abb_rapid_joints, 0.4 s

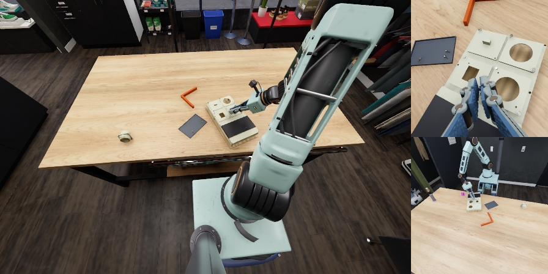R joints 28 34 -6 121 65 51 35, 470 -66 854, 34 57 -75, 84 -53 -2, 6. Torso joints 308. Base. Camera -14 129 1427, 50 -5 -87, -9 -100 0
MoveAbsJ [28.0,33.6,-6.0,120.7,65.1,50.7,35.5], vmax, fine, tool0;
g_MoveTo 5.8;
Set_torso [307.7];
Set_base [0.0,0.0,0.0];

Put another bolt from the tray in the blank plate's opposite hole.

MoveAbsJ [-5.6,32.5,-19.8,107.6,33.6,42.1,86.4], vmax, fine, tool0;
g_MoveTo 0.0;
Set_base [0.0,0.2,0.0];
